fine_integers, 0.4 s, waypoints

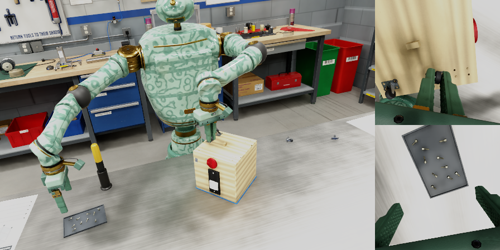R 532 -565 115, -1 -1 -100, 100 0 -1, 105. L 515 -20 215, -3 0 -100, 23 -97 0, 10. Base. Camera 1349 -297 730, -87 20 -46, 27 96 -9
53248,-56549,11495,22262,22154,-126,10495,51522,-1980,21536,-31197,-3598,450,968,0,0,0

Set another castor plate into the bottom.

53248,-56545,11485,22268,22161,-117,10495,53163,-5719,20752,-31069,-5115,356,0,4,-16,2
